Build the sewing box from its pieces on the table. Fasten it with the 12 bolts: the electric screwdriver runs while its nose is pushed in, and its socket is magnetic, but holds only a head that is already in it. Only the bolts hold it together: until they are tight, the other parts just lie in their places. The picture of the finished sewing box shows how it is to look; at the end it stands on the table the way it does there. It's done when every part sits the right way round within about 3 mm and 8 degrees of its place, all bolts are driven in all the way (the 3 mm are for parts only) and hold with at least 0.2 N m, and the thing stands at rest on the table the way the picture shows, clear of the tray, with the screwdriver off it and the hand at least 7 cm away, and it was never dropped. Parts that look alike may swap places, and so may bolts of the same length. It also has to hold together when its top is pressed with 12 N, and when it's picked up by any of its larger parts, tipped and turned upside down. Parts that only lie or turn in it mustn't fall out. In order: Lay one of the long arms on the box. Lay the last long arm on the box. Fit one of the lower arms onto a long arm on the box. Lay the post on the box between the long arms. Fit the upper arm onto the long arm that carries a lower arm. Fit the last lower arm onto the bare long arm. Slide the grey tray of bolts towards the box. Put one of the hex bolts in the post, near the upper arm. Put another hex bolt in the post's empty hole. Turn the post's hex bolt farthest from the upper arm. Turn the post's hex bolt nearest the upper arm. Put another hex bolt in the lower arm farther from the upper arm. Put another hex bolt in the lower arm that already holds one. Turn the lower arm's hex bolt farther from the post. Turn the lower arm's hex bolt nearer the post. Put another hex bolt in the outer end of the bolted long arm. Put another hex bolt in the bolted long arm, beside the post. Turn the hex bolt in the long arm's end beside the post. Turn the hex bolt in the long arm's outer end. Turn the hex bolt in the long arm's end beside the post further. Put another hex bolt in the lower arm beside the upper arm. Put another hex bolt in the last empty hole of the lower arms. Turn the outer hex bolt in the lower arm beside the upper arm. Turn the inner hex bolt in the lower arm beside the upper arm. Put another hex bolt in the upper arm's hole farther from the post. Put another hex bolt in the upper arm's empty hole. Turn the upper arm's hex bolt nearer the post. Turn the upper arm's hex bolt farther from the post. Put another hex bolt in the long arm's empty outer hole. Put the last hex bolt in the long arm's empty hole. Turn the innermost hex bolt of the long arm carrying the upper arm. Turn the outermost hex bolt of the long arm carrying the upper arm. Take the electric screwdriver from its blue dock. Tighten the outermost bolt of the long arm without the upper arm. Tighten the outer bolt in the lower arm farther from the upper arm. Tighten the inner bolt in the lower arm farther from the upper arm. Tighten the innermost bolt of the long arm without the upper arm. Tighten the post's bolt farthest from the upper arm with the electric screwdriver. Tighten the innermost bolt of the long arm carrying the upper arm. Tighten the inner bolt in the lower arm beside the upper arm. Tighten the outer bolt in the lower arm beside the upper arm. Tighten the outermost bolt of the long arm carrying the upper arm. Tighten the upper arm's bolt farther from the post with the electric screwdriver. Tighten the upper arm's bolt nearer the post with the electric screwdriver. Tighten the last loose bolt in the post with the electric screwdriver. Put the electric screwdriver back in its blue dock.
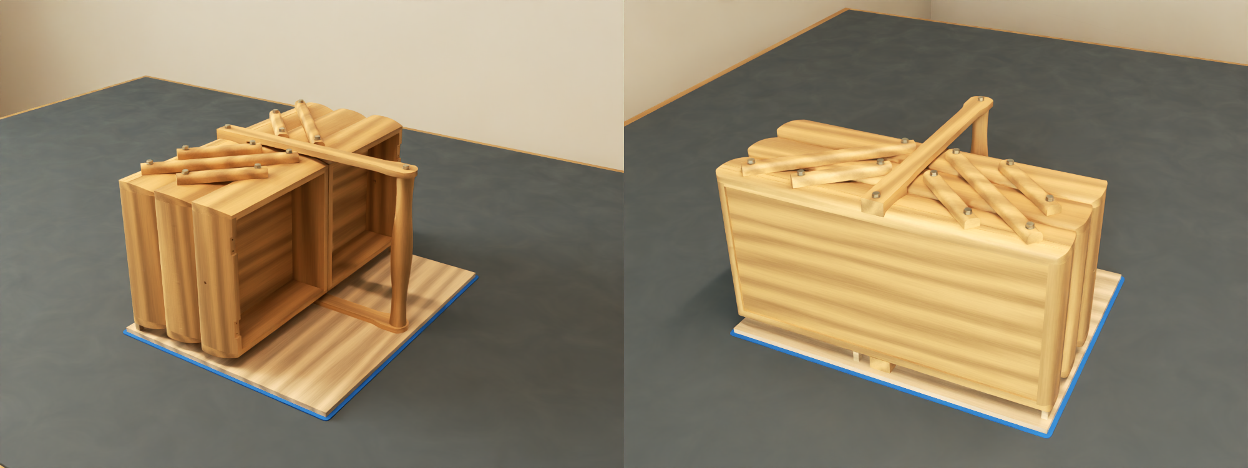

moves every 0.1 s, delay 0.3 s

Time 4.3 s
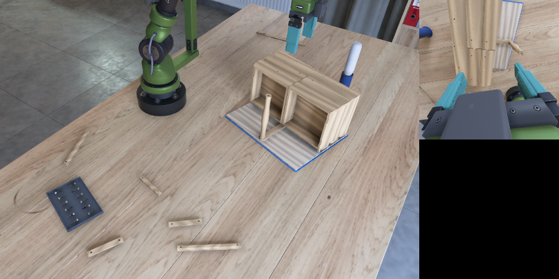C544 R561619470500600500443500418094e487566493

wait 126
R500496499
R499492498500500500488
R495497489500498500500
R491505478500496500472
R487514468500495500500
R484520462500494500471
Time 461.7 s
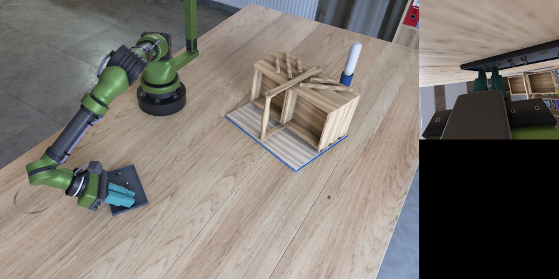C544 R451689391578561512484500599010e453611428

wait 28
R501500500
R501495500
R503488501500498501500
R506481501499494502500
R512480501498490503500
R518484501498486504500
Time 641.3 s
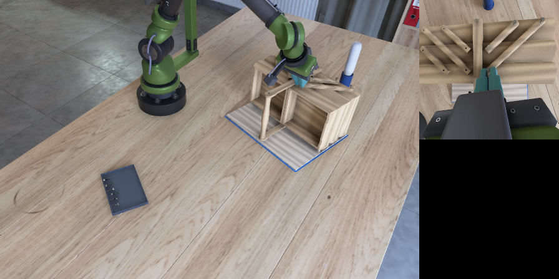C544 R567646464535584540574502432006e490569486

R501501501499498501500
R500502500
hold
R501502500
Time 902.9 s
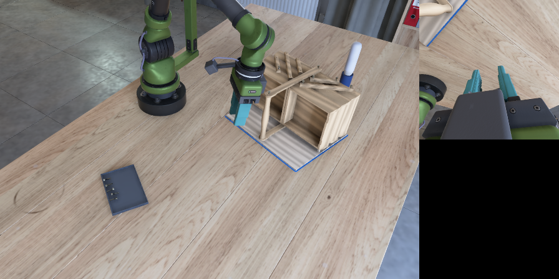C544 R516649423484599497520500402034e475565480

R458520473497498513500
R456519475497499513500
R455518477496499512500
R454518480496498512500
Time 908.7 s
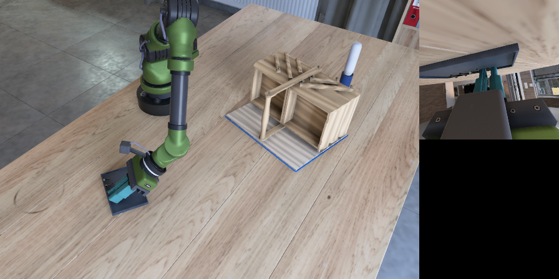C544 R437689392425561477529499404008e484588447

hold
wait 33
R500498500
R500493500
R503485500500500499500
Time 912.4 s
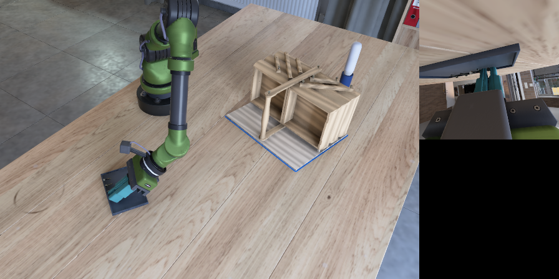C544 R437689393424561477529500404006e484588447

R508477501501500498500
R520474503501501496500
R534476504502502493500
R543478505503502491500
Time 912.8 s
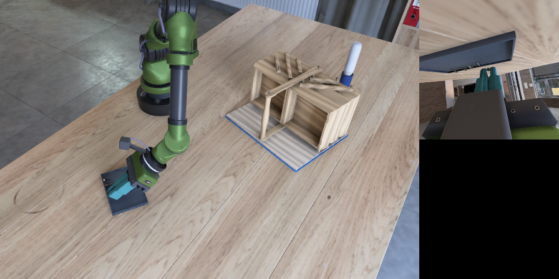C544 R438685393425562477529499404006e483585449

R546479506503502491500
R547480507503502491500
R547480508503502490500
R546479511503502490500
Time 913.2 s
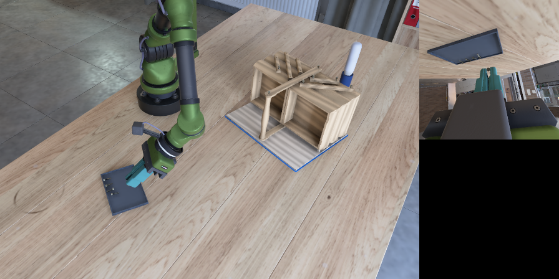C544 R453674395432571480527499404006e481578457

R545479513503502490500
R544480515503503490500
R543480516502503490500
R542480517502502490500
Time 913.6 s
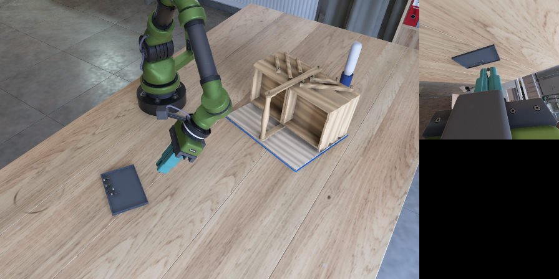C544 R473665399442580485524500403006e480573464

R541479519502502490500
R540478521503502490500
R540477523503502489500
R538477525502502489500
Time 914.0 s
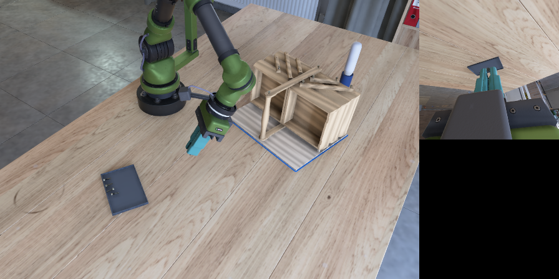C544 R492657406455588490521500402006e480570470

R537478526502502490500
R536480528502503490500
R536482531502503489500
R535485533502502488500
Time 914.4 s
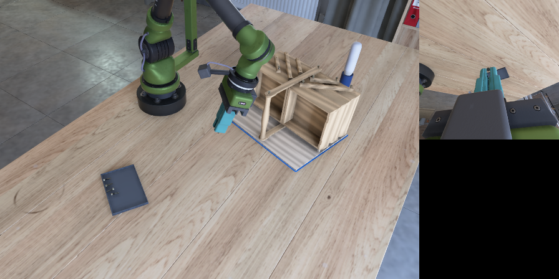C544 R508647416469595494518500402006e479568475

R535489535502502488500
R534494537502502488500
R532498539502502488500
R529499541502503488500
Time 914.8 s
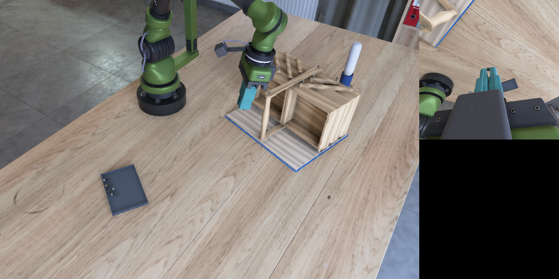C544 R524639430484599497515500401006e477565482

R526500543502503487500
R524500545502502487500
R522500548501502487500
R520500549501503487500
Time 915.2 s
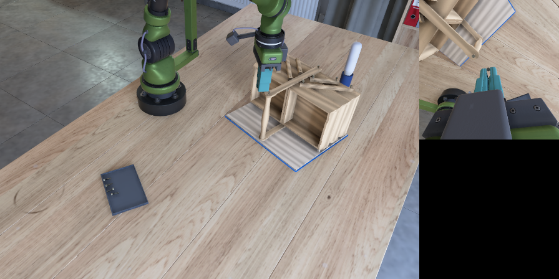C544 R537638447502600500511500401006e474563488

R517499547502503487500
R514499547502502487500
R512499548501502487500
R509499549501503487500
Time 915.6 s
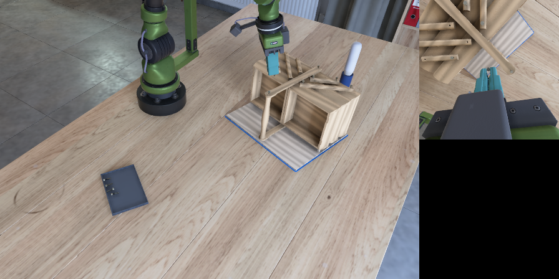C544 R546638467521598501507500400006e467561497

R505499550501503487500
R503500545501502488500
R502501537501502490500
R502504524501501494500
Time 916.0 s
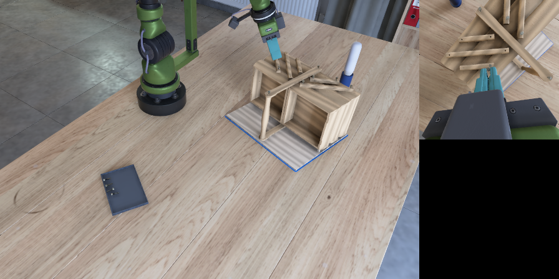C544 R551638488539592501503500400006e458561505

R501507511500500497500
R501507502
hold
R500501500
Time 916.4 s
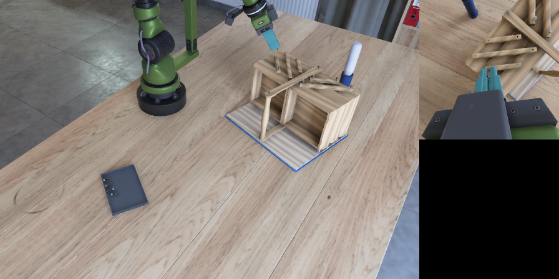C544 R552639501550586501501501400006e450562510

R500500500
hold
hold
hold
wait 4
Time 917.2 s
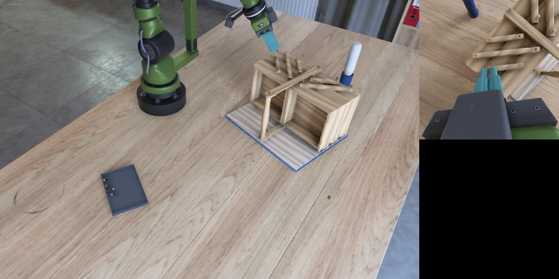C544 R552641502551586501501500400006e451562509

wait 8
R500502500
R500505500
R500507500
R501507500
R500507500
R500506499
R500504499
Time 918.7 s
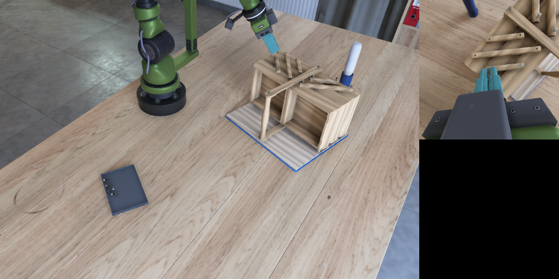C544 R552642501551586501501500400006e452561509

R501502499
R500501500
R500501500
hold
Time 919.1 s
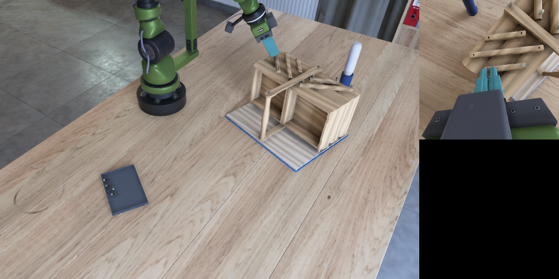C544 R552645501551586501501500400006e453561508

hold
hold
hold
hold
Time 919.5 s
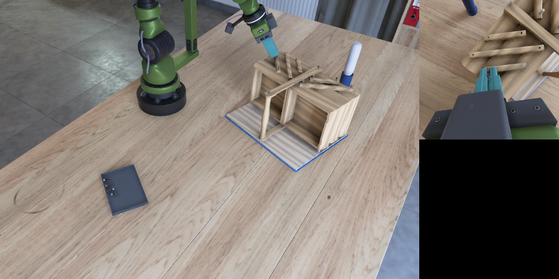C544 R552645501551586501501500400006e453561508

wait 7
R500500500500499502500
R500500501500498503500
R501501501500498502500
hold
R500502500
R500502500
R500502500
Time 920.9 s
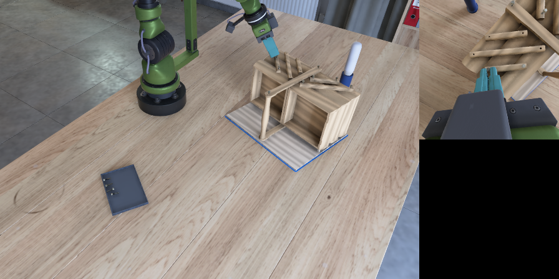C544 R552645501548588502503501400006e455561507

hold
hold
hold
hold
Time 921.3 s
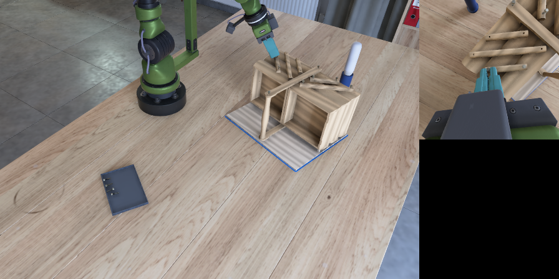C544 R552646501549587502503501400006e455561507

hold
hold
hold
hold
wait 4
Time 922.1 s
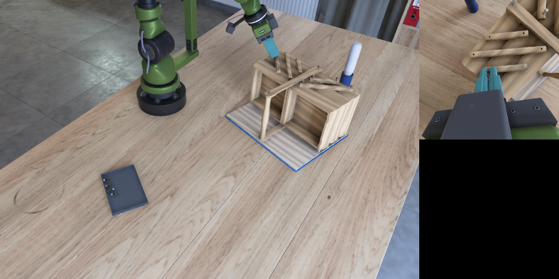C544 R552646501549587502503501400006e455561507

hold
hold
hold
R499500500
R499499500
R500498500
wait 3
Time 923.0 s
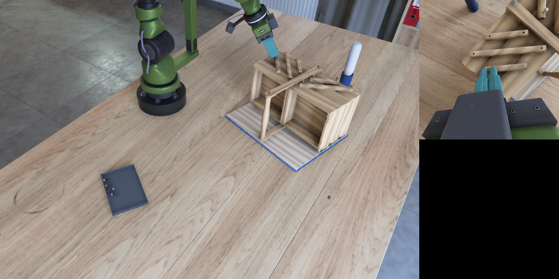C544 R552646501548588502503501400006e455561507

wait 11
R499501500500501498500
R499501500500501497500
R500501500
R501501500
R500502500
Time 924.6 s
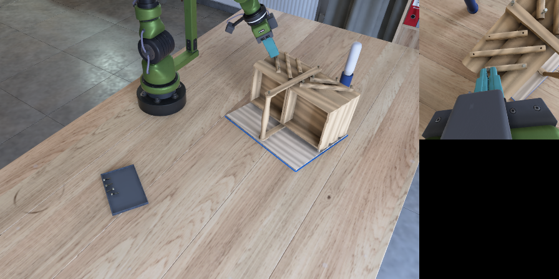C544 R552646501550587501502501400006e454561507

hold
R500502500
hold
hold
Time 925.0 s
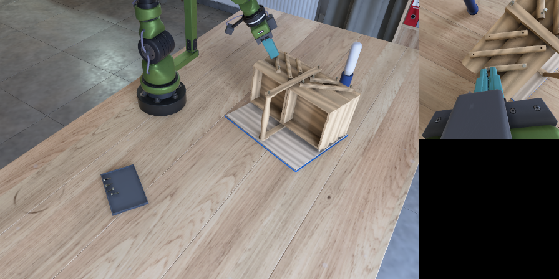C544 R552646501551586501502500400006e454561508

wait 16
R500500500500500501500
R500501499500499502500
R500502499500499503500
hold
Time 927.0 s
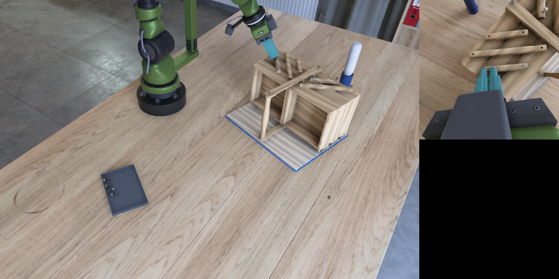C544 R552647501551586501502500400006e454561507

R501501500
hold
R500501501
R500502500
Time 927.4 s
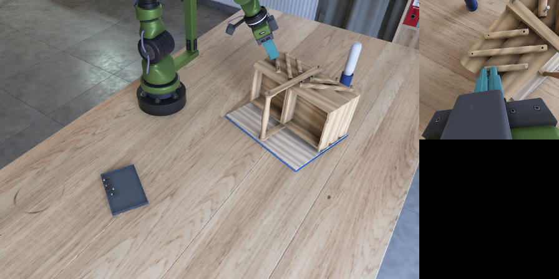C544 R552647501548588502503501400006e455561507

R500502500
R500502500
hold
R500501500
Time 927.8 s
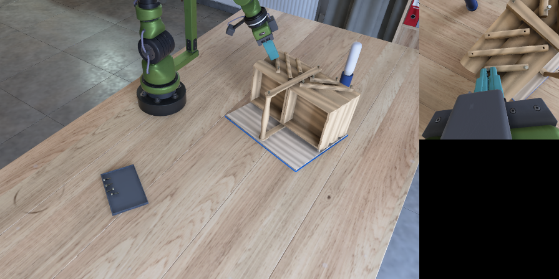C544 R552648501548588502503501400006e456561506

R500501500
hold
hold
hold
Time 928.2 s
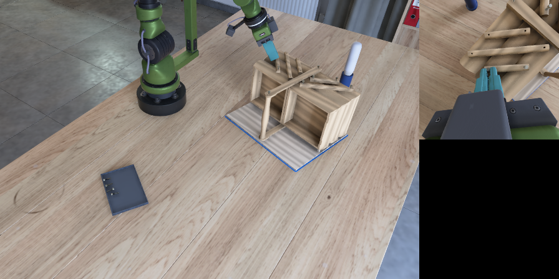C544 R552648501548588502503500400006e456561506

hold
hold
hold
hold
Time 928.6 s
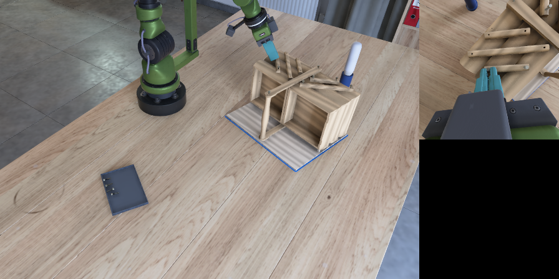C544 R552648501548588502503501400006e456561506

hold
hold
hold
hold
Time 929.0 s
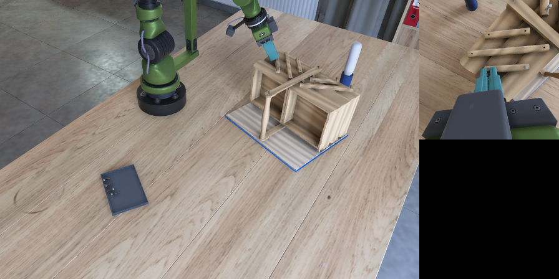C544 R552648501548588502503501400006e456561506

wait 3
R499501500500498499500
R499501500500495498500
R499501500500495498500
hold
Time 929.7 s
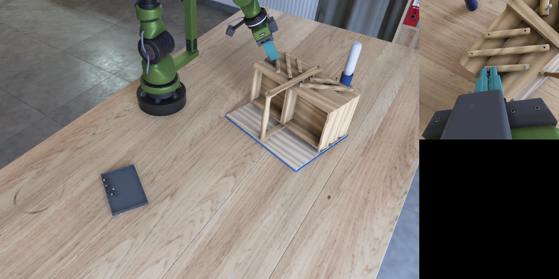C544 R552648501548588502503501400006e456561506

hold
hold
hold
hold
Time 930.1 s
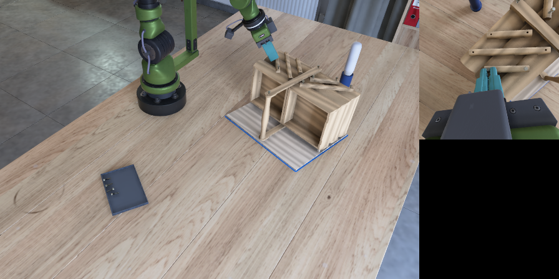C544 R552648501550586505508500400006e455561506

hold
hold
hold
hold
